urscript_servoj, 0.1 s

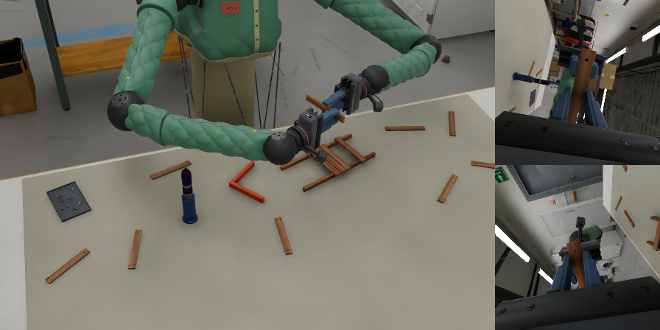R joints 73 29 -71 83 -21 65 9, 813 70 339, -41 91 0, 0 0 -100, 20. L joints 50 49 -49 117 100 -20 -118, 767 71 339, 41 -91 0, 0 0 100, 23. Torso joints 633. Base. Camera 1988 -551 1357, -70 22 -68, 29 96 1
servoj([1.2679, 0.5121, -1.2357, 1.4460, -0.3584, 1.1328, 0.1539]) # right
rq_move(208) # right
servoj([0.8774, 0.8616, -0.8570, 2.0480, 1.7537, -0.3578, -2.0611]) # left
rq_move(201) # left
set_torso([0.633])
set_base([0.000, 0.000, 0.0000])

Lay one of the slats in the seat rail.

servoj([1.2678, 0.5117, -1.2356, 1.4458, -0.3584, 1.1336, 0.1530]) # right
rq_move(218) # right
rq_move(172) # left
set_base([0.000, 0.000, -0.0002])
